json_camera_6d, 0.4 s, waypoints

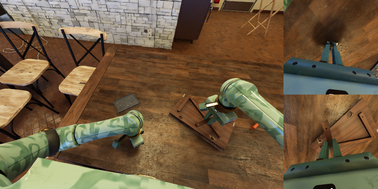R 307 119 543, 0 61 79, -35 -74 57, 13. L -37 231 598, -1 61 79, -47 -70 54, 11. Base. Camera 1398, 0 -61 -79
{"right": {"position": [0.307, 0.119, 0.543], "rotation": [-0.939, 0.272, -0.213, -0.345, -0.744, 0.572], "gripper": 0.013}, "left": {"position": [-0.037, 0.231, 0.598], "rotation": [-0.881, 0.371, -0.293, -0.472, -0.699, 0.537], "gripper": 0.011}, "base": [0.000, 0.000, 0.000]}

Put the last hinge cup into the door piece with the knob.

{"right": {"position": [0.307, 0.118, 0.543], "rotation": [-0.939, 0.271, -0.213, -0.345, -0.744, 0.572], "gripper": 0.000}, "left": {"position": [-0.037, 0.233, 0.600], "rotation": [-0.882, 0.372, -0.290, -0.472, -0.699, 0.537], "gripper": 0.012}, "base": [0.000, 0.000, 0.000]}
